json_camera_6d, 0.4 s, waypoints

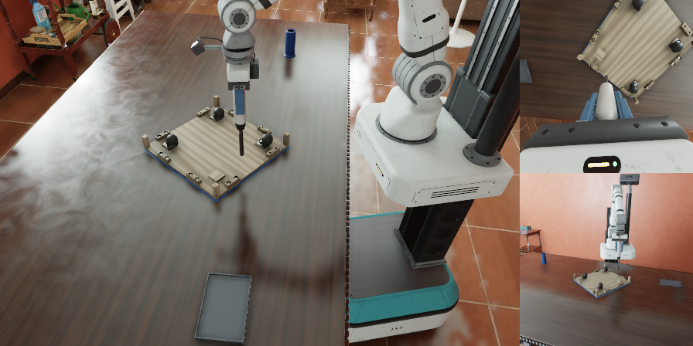R -48 -163 976, 0 73 68, -4 -68 73, 30. Base. Camera 776, 0 -73 -68
{"arm": {"position": [-0.048, -0.163, 0.976], "rotation": [-0.999, 0.024, -0.029, -0.038, -0.680, 0.732], "gripper": 0.030}, "base": [0.000, 0.000, 0.000]}

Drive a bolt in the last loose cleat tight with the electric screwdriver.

{"arm": {"position": [-0.011, -0.226, 1.036], "rotation": [-0.984, 0.119, -0.135, -0.180, -0.667, 0.723], "gripper": 0.000}, "base": [0.000, 0.000, 0.000]}
